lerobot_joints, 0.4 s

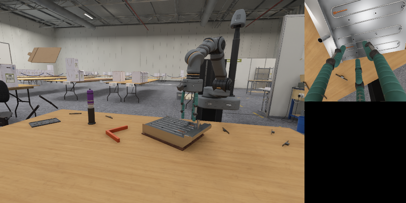R joints -11 47 28 94 -19 69 126, 523 -193 865, 0 0 -100, -1 -100 0, 58. Torso joints 638. Base. Camera 1293 -252 1086, -96 -19 -19, -19 98 2
{"j1.pos": -11.1, "j2.pos": 46.9, "j3.pos": 27.9, "j4.pos": 93.7, "j5.pos": -19.1, "j6.pos": 68.8, "j7.pos": 125.8, "grip.pos": 46, "t1.pos": 638.1, "forward.pos": 0.0, "left.pos": 0.0, "turn_left.pos": 0.0}

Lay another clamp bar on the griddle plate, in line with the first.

{"j1.pos": -10.7, "j2.pos": 46.2, "j3.pos": 27.3, "j4.pos": 92.9, "j5.pos": -19.7, "j6.pos": 70.7, "j7.pos": 125.3, "grip.pos": 48, "t1.pos": 638.1, "forward.pos": 0.0, "left.pos": 0.0, "turn_left.pos": 0.0}
